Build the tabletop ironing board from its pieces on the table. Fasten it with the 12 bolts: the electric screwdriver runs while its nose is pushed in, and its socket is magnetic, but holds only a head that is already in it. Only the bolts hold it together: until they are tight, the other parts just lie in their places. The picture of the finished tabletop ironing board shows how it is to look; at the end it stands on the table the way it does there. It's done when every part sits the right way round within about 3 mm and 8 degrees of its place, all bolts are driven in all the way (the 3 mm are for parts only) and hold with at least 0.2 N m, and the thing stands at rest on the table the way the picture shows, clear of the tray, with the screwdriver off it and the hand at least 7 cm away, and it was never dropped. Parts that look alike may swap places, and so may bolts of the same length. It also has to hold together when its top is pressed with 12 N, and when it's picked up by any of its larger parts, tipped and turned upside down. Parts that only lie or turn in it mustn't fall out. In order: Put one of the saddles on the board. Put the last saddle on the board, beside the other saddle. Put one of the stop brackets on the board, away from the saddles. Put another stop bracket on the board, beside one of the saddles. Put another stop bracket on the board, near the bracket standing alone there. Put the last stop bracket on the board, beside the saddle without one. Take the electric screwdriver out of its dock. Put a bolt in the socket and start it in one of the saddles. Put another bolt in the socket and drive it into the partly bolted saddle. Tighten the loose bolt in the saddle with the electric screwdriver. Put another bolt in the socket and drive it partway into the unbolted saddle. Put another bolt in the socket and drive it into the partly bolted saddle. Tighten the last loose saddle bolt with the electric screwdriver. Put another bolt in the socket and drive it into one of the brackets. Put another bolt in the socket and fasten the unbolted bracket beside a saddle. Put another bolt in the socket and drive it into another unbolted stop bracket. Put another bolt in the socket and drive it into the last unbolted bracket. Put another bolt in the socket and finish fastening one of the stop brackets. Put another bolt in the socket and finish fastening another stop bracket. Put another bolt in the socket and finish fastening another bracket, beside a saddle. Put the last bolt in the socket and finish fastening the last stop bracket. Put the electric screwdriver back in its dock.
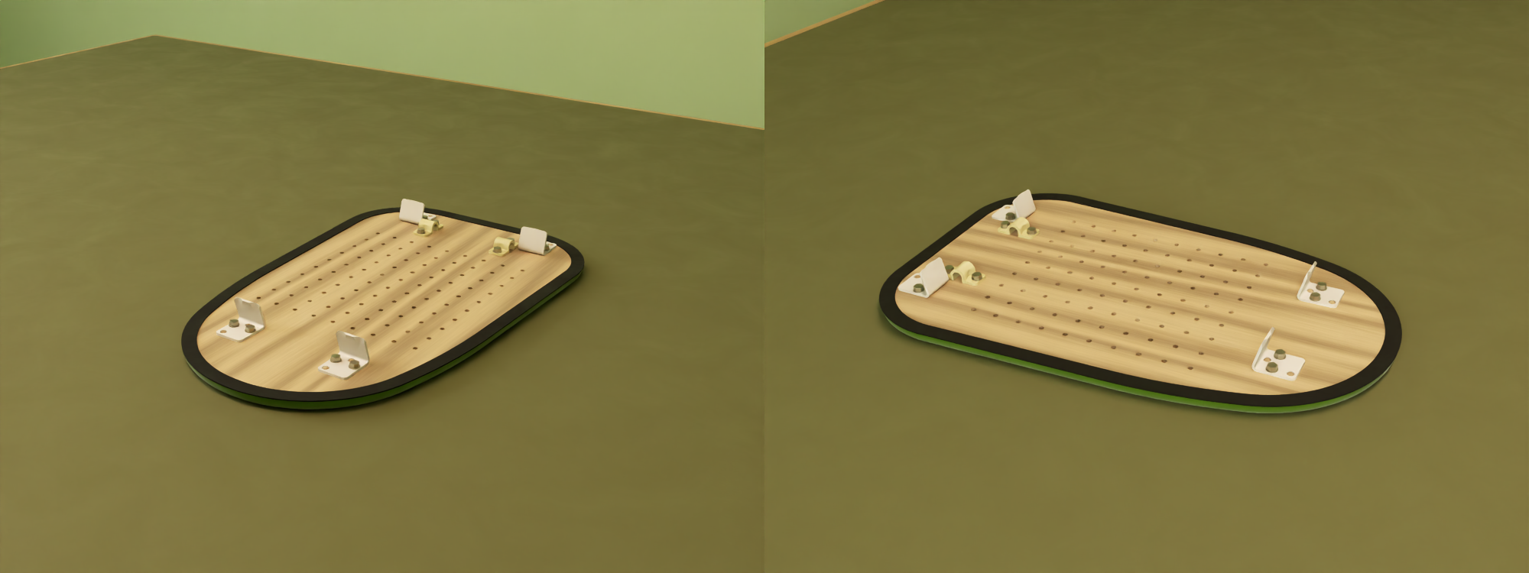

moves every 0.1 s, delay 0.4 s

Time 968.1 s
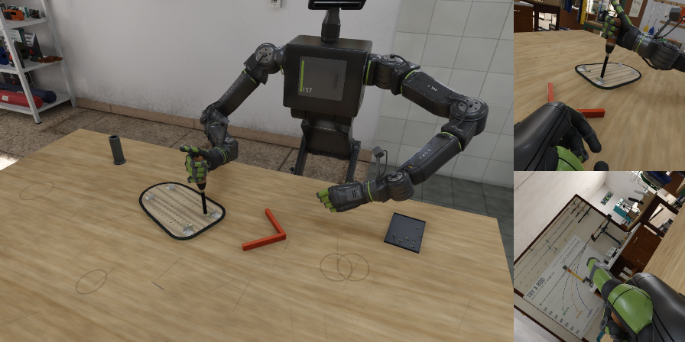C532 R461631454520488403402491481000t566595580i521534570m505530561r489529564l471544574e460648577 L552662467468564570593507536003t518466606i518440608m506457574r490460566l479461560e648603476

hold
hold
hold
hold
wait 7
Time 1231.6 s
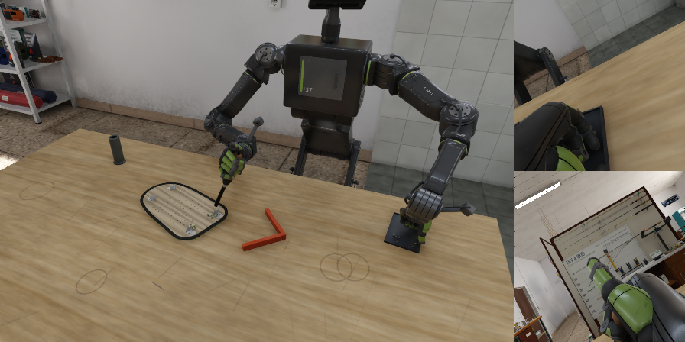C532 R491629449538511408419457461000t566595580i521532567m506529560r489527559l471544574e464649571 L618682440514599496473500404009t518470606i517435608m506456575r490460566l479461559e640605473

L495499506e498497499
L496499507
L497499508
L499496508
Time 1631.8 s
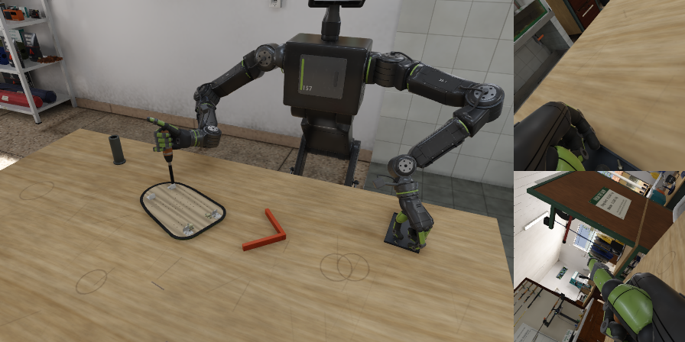C532 R420630503467473410406500535000t566595580i522532566m506529560r489526558l471544574e451635609 L604682432487599493456500590009t518470606i518436608m506457574r490460566l478461559e661596483

R500498513493500500500 L493500499
R501496509496501500500 L494500498i500499501
R501493505498500500500 L495500497
R501486502 L495500496
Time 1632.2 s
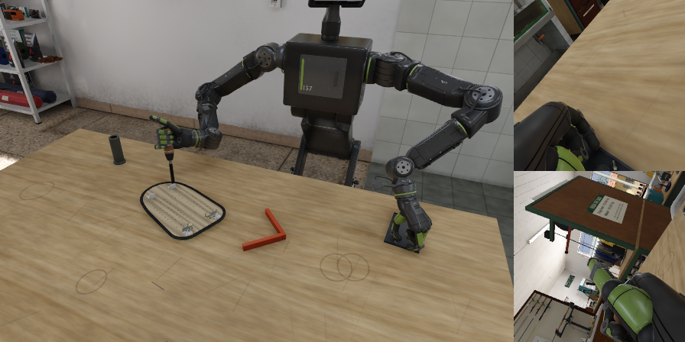C532 R420630509466462414407504535000t565595580i522532566m506529560r489526558l471544573e453636612 L602682431487599493455501589009t518470606i518436607m506457574r490460566l478461559e659596482

R501480501 L496499495
R501479501 L498499494
R500482501 L499499494
R500488501e496494499 L499500493t500501501
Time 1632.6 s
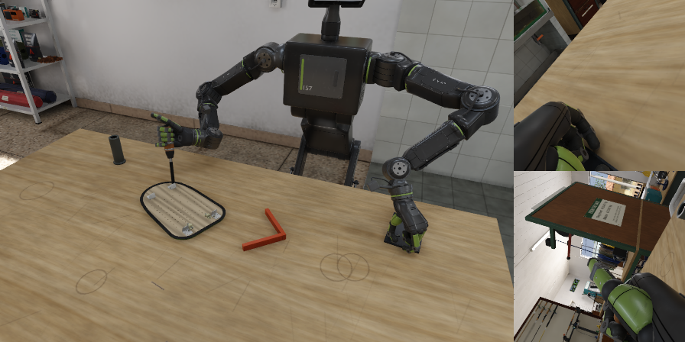C532 R420627512466458416407506535000t565595580i522532566m506529560r489526558l471544573e452635614 L600682430487599493455500590009t518470606i518435608m506457574r490460566l478461559e657597480

L500499494
L501495496t500501502
L501490499500497500500t500499500i500501499
L504489508500487500500t500497499i500504499m500500499r500500499l501500499
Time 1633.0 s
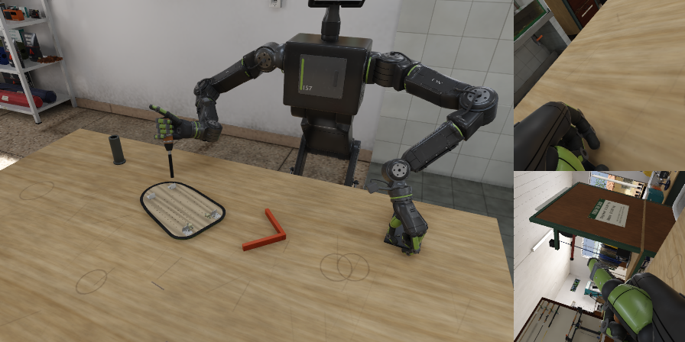C532 R420620512466458416407506535000t565595580i522532566m506529560r489526558l471544573e451632614 L599682427487599493455500590009t517470606i518435608m506457574r490460566l478461559e655597479

L506492515500477500500t501494497i501506497m500500497r500500497l501500497
L508496520500471500500t501491496i502509496m500500497e488501493
L508497520500470500500t501492497m500500497r500500497l501500497
L506496516500475500500t501492497i501507497m500500497r500500497l500500498
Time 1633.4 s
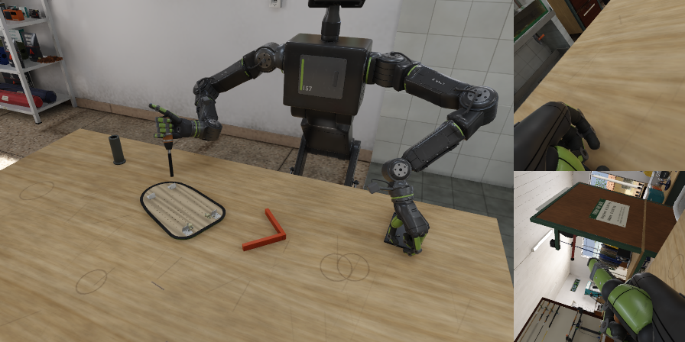C532 R420620512466458416407506535000t565595580i522532566m506529560r489526558l471544573e450631614 L599679427488599492448500586008t517470606i518437608m506457574r490460566l479461559e655596479

L504496511500483499500t500495499i500504499m500500497l500500498
L503498506500491499500t499506504i498494504m500500502r500499504l499500503
Lr500499504
hold
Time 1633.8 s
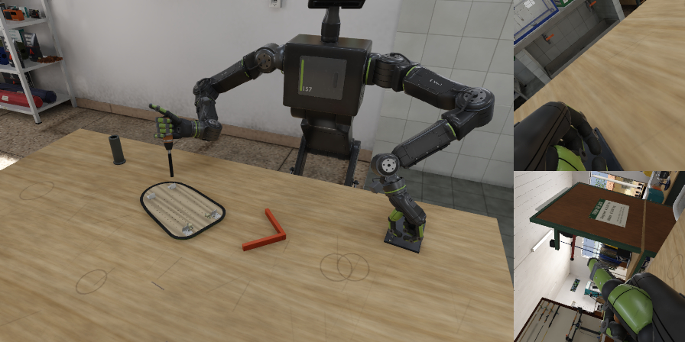C532 R420620512466458416407506535000t565595580i522532566m506529560r489526558l471544573e450632614 L602678434491599488419500558000t519460603i520446604m506457570r490460562l479461555e651597477

Lm500500502r500500502l501500502
Lm500500502
Lm500500502
hold
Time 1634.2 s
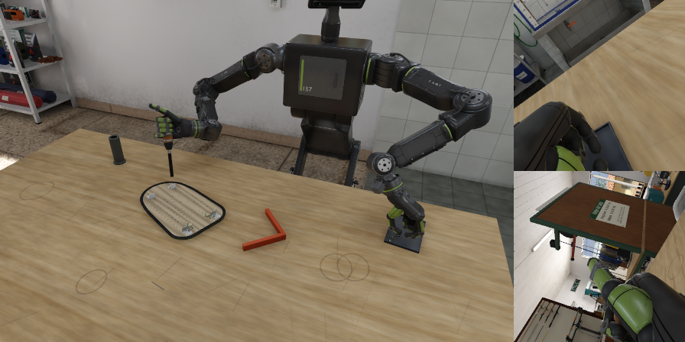C532 R420620512466458416407506535000t565595580i522532566m506529560r489526558l471544573e450632614 L603678436493599487414501552002t518465606i518440607m506457571r490459565l478461558e649597476

hold
Lm500499501
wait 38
L503498505
L508496511
L511494516
L512495517
L508497513
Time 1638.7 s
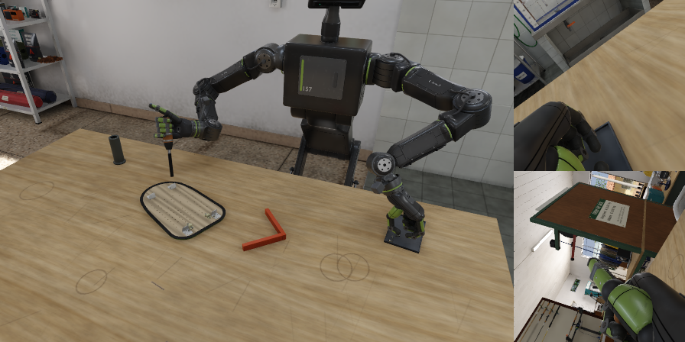C532 R420620512466458416407506535000t565595580i522532566m506529560r489526558l471544573e450632614 L603678436493599487414501552004t518466607i518439608m506456574r490459566l479461559e650597476

L504498506
hold
hold
hold
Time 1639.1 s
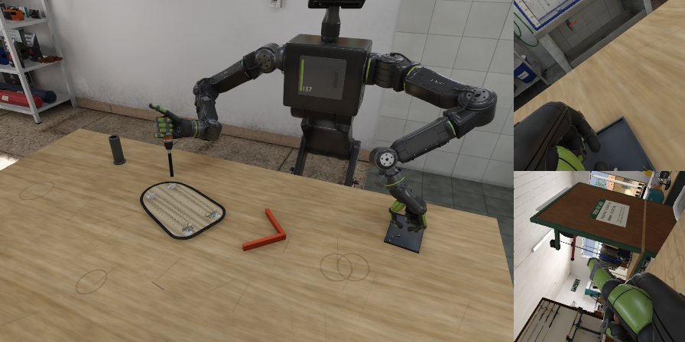C532 R420620512466458416407506535000t565595580i522532566m506529560r489526558l471544573e450632614 L607676442493599487414501552003t518466607i518439608m506456574r490459566l479461559e655596479

hold
hold
hold
hold
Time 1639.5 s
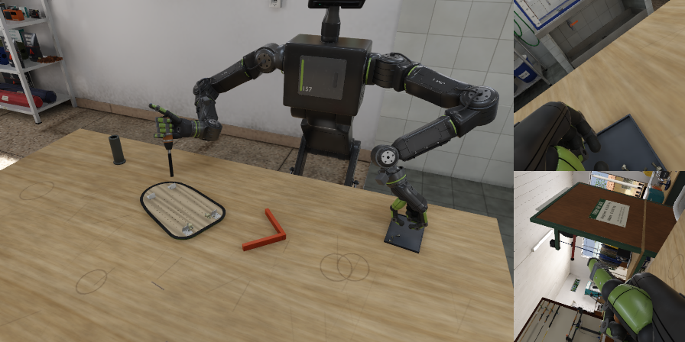C532 R420620512466458416407506535000t565595580i522532566m506529560r489526558l471544573e450632614 L608676443493599487414501552004t518466607i518439608m506456574r490459566l479461559e655596479

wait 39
L501499501500498501500
L501498501501492501500
L500496500502484501500
L499495499503474501500
L500495499504467501500
L499495499504464501500
L499495500503462500500
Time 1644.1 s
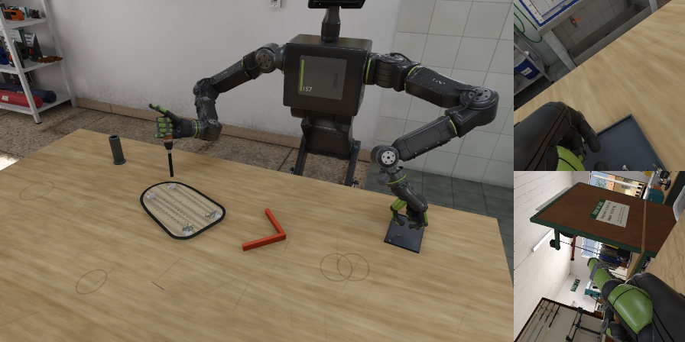C532 R420620512466458416407506535000t565595580i522532566m506529560r489526558l471544573e450632614 L608675443493599488410500544004t518466607i518439608m506456574r490459566l479461559e654597478

L498497500502461499500e478500491
L497499500501461499500e477496491
L495500499500461499500e478494491
Re499502498 L496500500499461498500
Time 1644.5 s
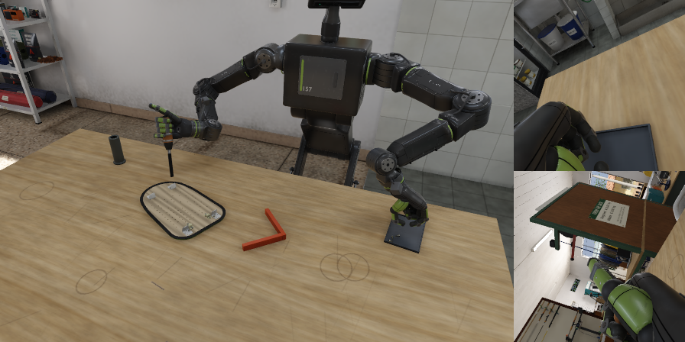C532 R420620512466458416407506535000t565595580i522532566m506529560r489526558l471544573e450632614 L607673442497600491400497497003t518466607i518439608m506456574r490459566l479461559e645599474

Re500499498 L495497500499462497500
L494496499499462498500
R501499500 L493497498499461498500
L494498499500462498500
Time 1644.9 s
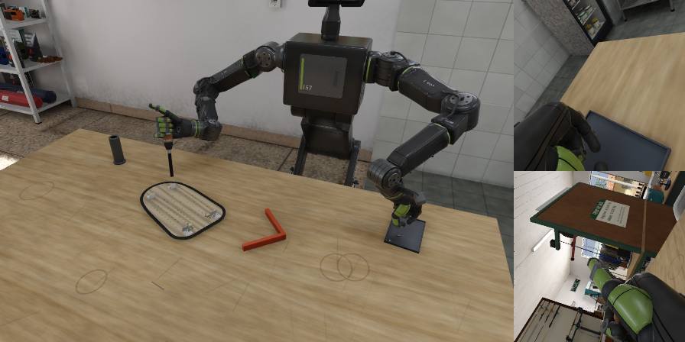C532 R420621512466458416407506535000t565595580i522532566m506529560r489526558l471544573e450632614 L606674442505600492419499442003t518466607i518439608m506456574r490459566l479461559e636598471

L493500499500465498500
L494507499499472499500
L497514499499485500500
L500516500500495500500
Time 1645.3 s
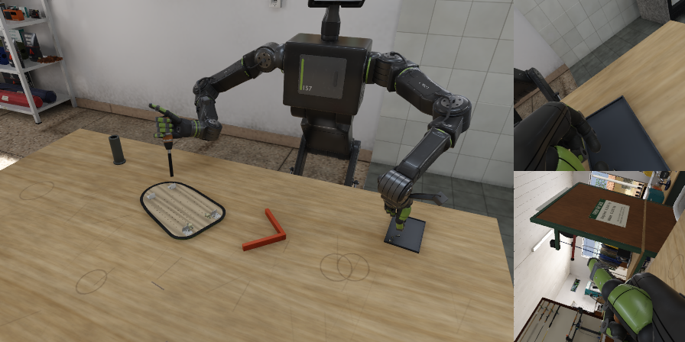C532 R420621512466458416407506535000t565595580i522532566m506529560r489526558l471544573e450631614 L603672442512599496464501407003t518466607i518439608m506456574r490459566l479461559e632600471

L500510500
hold
L501499501
hold
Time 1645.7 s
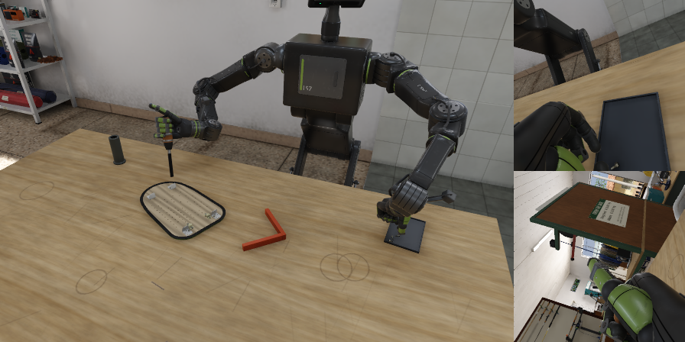C532 R420620512466458416407506535000t565595580i522532566m506529560r489526558l471544573e450631614 L601677441515599500497501400003t518466607i518439608m506456574r490459566l479461559e630604471

hold
hold
hold
hold
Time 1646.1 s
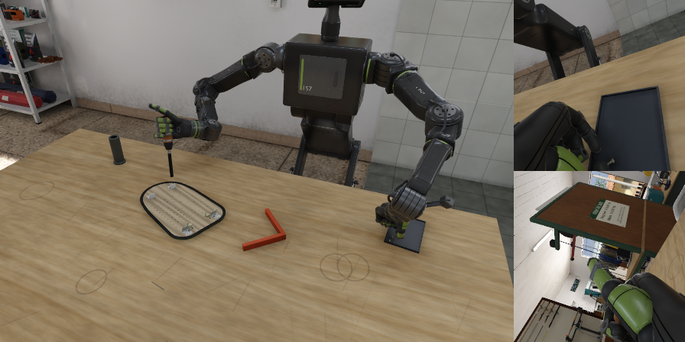C532 R420620512466458416407506535000t565595580i522532566m506529560r489526558l471544573e450631614 L601678441515599501497501400003t518466607i518439608m506456574r490459566l479461559e630605471

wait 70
L501498501499503501500
L503496501497509503500
L504493501496518506500
L505489501494526509500
L506488500493533511500
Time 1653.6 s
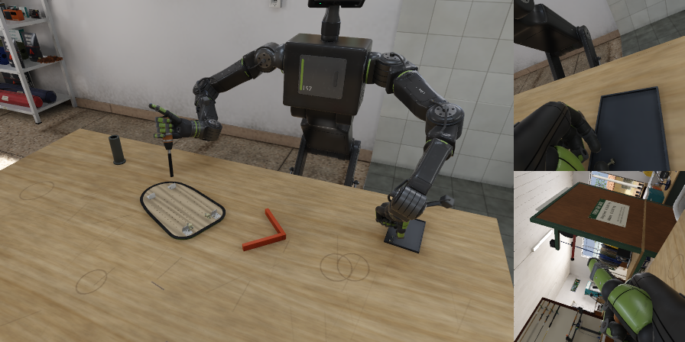C532 R420620512466458416407506535000t565595580i522532566m506529560r489526558l471544573e450631614 L601678441514599500495500400003t518466607i518439608m506456574r490459566l479461559e630605471

L507489501493536511500
L506492501493538511500
L505495501493538510500
L504496500493539508500
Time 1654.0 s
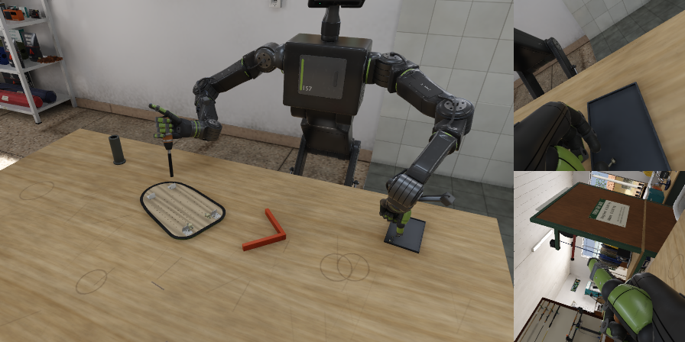C532 R420620512466458416407506535000t565595580i522532566m506529560r489526558l471544573e450631614 L602674441500599489461490409003t518466607i518439608m506456574r490459566l479461559e639600472

L503497499493539506500
L503498498494539505500
L503498499494539504500e518493510
L502499500493540502500
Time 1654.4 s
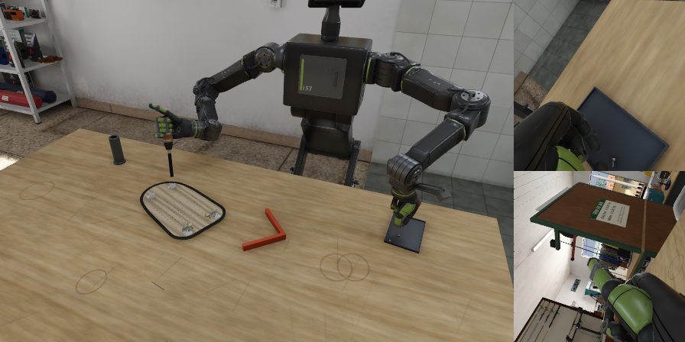C532 R420620512466458416407506535000t565595580i522532566m506529560r489526558l471544573e450631614 L603672440477596486420473446003t518466607i518439608m506456574r490459566l479461559e649596476

L501500500492540501500
L501500500492539499500
L501500501491538498500
L499500501491539496500
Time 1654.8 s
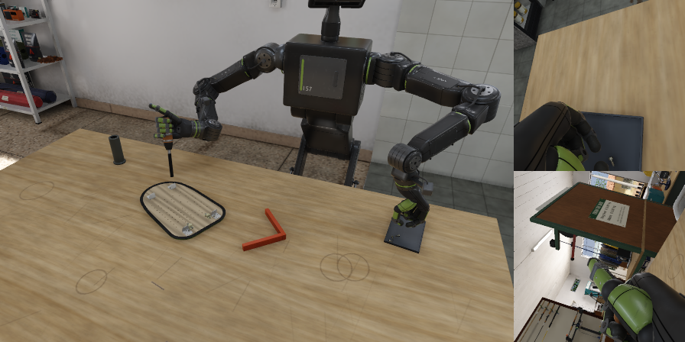C532 R420621512466458416407506535000t565595580i522532566m506529560r489526558l471544573e450632614 L603672440465594494406465502003t518466607i518439608m506456574r490459566l479461559e657594480

L499499501490539494500e513497511
L499498502489538493500
L499497502489537492500
L499500503489536492500
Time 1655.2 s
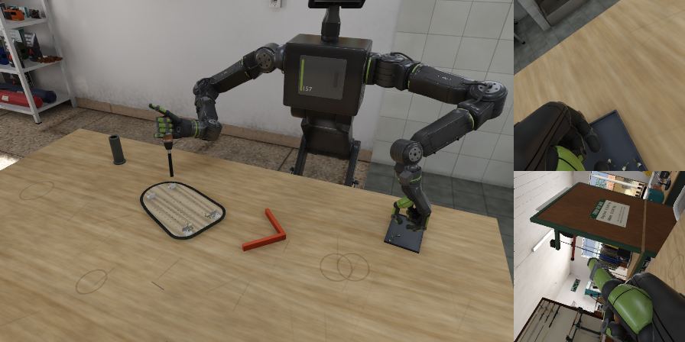C532 R420620512466458416407506535000t565595580i522532566m506529560r489526558l471544573e450632614 L603672440467594503423472558003t518466607i518439608m506456574r490459566l479461559e664594485

L498503502489533492500
L499510502491525493500
L500516501495513497500
L500517501
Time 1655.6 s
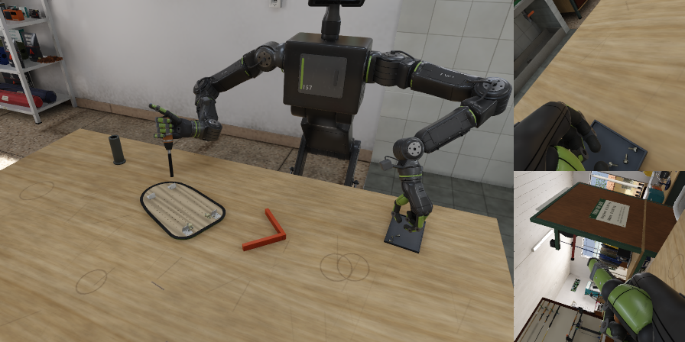C532 R420621512466458416407506535000t565595580i522532566m506529560r489526558l471544573e451631614 L603672441480598502465491593003t518466607i518439608m506456574r490459566l479461559e670593490

L500509501
hold
hold
hold
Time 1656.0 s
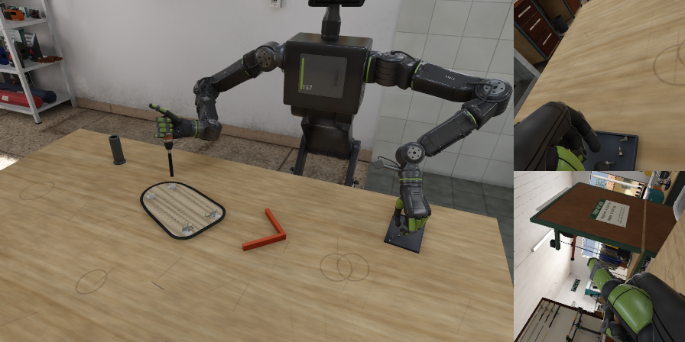C532 R420620512466458416407506535000t565595580i522532566m506529560r489526558l471544573e451631614 L603678441486599498488500599003t518466607i518439608m506456574r490459566l479461559e671595491

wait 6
L500499500
hold
hold
hold
hold
hold
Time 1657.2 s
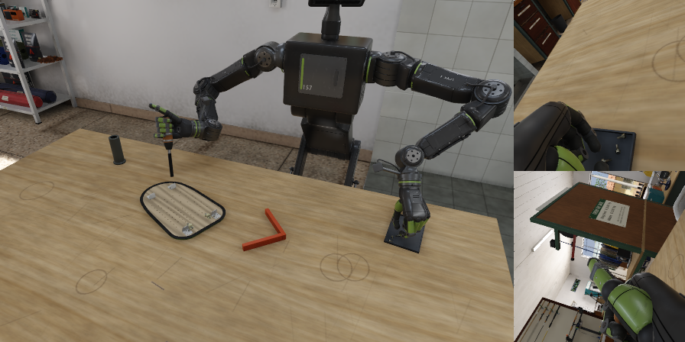C532 R420620512466458416407506535000t565595580i522532566m506529560r489526558l471544573e450631614 L603679441486599498487500599003t518466607i518439608m506456574r490459566l479461559e670596491

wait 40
L501499501
L508497502
L516496503
L520495504
L519495503
L513496502
hold
hold
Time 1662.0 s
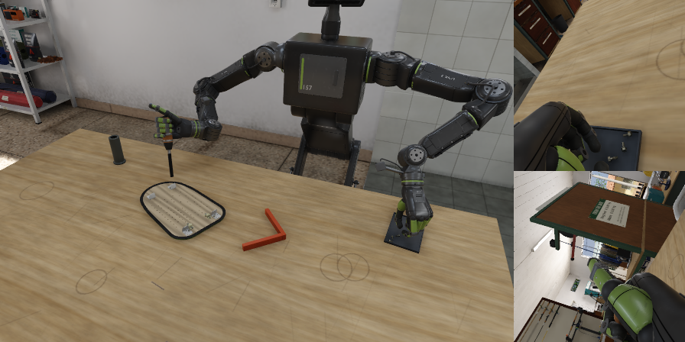C532 R420620512466458416407506535000t565595580i522532566m506529560r489526558l471544573e450631614 L607678441486599498487500599003t518466607i518439608m506456574r490459566l479461559e675595495

hold
hold
hold
hold
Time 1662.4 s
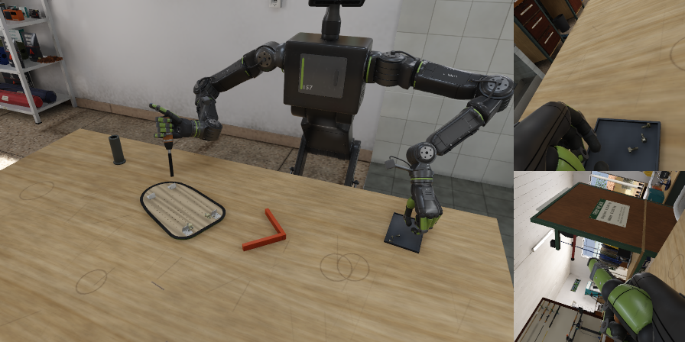C532 R420620512466458416407506535000t565595580i522532566m506529560r489526558l471544573e451631614 L611677442486599498487500599003t518466607i518439608m506456574r490459566l479461559e677594498

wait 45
L500499500501498500500
L501497500503491501500
L501495499505483503500
L500493498508475505500e490496487
L500492497509468505500
L501492498510464505500
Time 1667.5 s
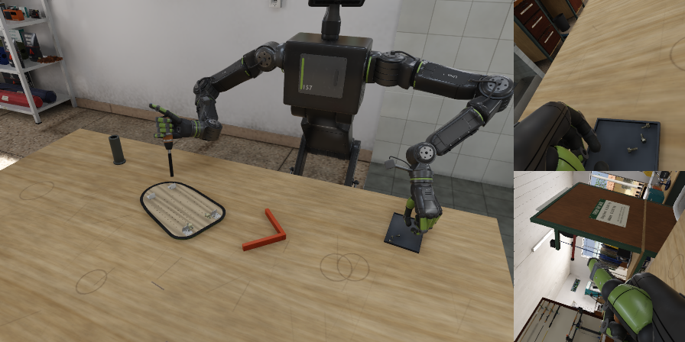C532 R420620512466458416407506535000t565595580i522532566m506529560r489526558l471544573e450631614 L611677442485599499485499599003t518466607i518439608m506456574r490459566l479461559e676594497

L501493499510462505500
L500495499509461504500
L499497500508461502500
L498499501507461501500e478499482
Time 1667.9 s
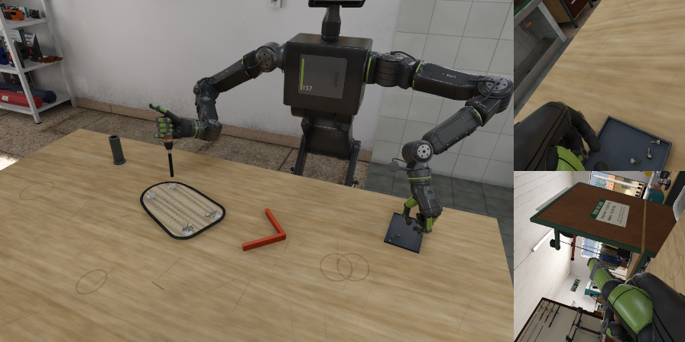C532 R420620512466458416407506535000t565595580i522532566m506529560r489526558l471544573e450631614 L611674441478598503448486584003t518466607i518439608m506456574r490459566l479461559e671593491

L497499500505461500500
L496499500504461499500
L497501501505461498500
L496499501504461497500
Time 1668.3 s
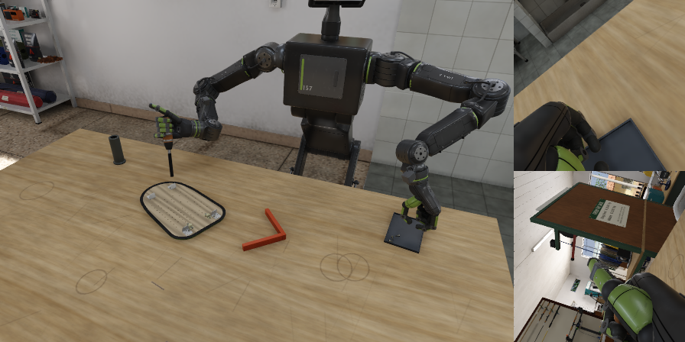C532 R420620512466458416407506535000t565595580i522532566m506529560r489526558l471544573e451631614 L610672440472596500412474539003t518466607i518439608m506456574r490459566l479461559e663593484

L495499501504461496500e477503487
L494499501503461495500
L493499501503461494500
L492500501504461493500
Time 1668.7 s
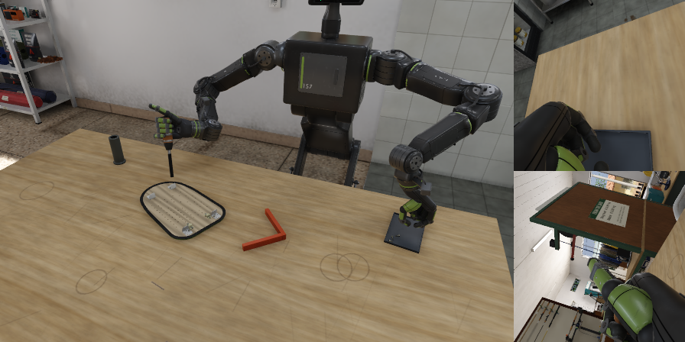C532 R420621512466458416407506535000t565595580i522532566m506529560r489526558l471544573e451630614 L609672440477597491405475482003t518466607i518439608m506456574r490459566l479461559e653595478

L492499501505461493500
L491497501505461492500
L490498501505463492500
L490503500505465492500
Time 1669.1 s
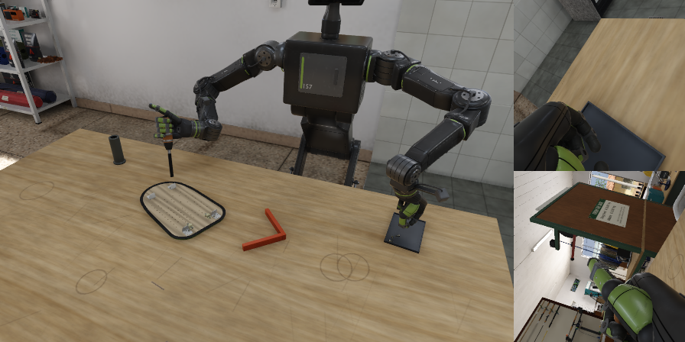C532 R420620512466458416407506535000t565595580i522532566m506529560r489526558l471544573e451630614 L606672440492599487430485431003t518466607i518439608m506456574r490459566l479461559e643598474

L492509500504472494500
L496516500502485497500
L499516500
L501509501
